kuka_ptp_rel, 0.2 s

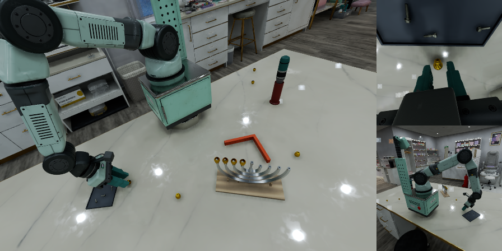R joints 67 60 -1 103 25 42 13, 198 -363 792, 10 44 -89, -97 22 0, 27. Camera 637 -253 1330, -67 29 -68, 51 84 -15

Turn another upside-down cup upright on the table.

PTP_REL {A1 -6.03, A2 -4.97, A3 -1.80, A4 10.23, A5 1.58, A6 -18.46, A7 2.13}
